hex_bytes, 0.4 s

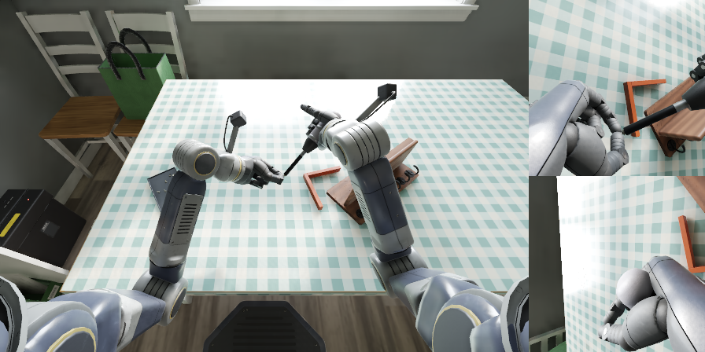R 117 351 464, -54 10 83, 58 76 29, 0, tips 15 23 126, 20 32 115, 6 43 77, -10 38 75, -22 36 74. L 50 453 328, 88 43 -20, 10 -58 -81, 0, tips 18 -39 106, 19 -51 107, 7 -43 67, -10 -41 59, -21 -40 54. Base. Head 0 53. Camera 597, 0 80 60, 100 0 0

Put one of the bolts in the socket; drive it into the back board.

7F4801817800800800FFF800800800800800800800800800800800800800800800800800800800800800FFF800800800800800800800800800800800800800800800800800800800800
